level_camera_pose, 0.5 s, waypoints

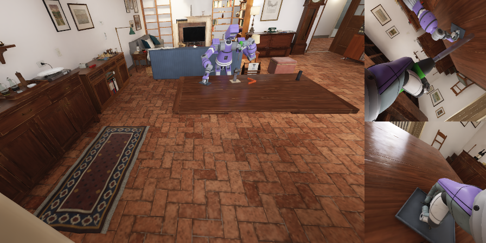R 273 813 1923, 2 100 -3, -61 -1 -79, 2, tips 17 34 106, 18 59 107, 7 43 74, -10 40 66. L 647 399 1933, -40 10 -91, 91 -9 -41, 0, tips 14 -39 123, 18 -47 124, 7 -40 76, -10 -39 73. Base. Camera 1571, -3 59 81, 100 5 0
R568703731502600497439499421002t500500500i500500500m500500500r500500500 L662600733460510409591491459000t500500500i500500500m500500500r500500500 B500500500

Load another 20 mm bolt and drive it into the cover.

R568704731503600497439499421000t501504498i501497498m500500495r500500495 L662600733460511409591491459000t509474488i505524487m500499495r500498493
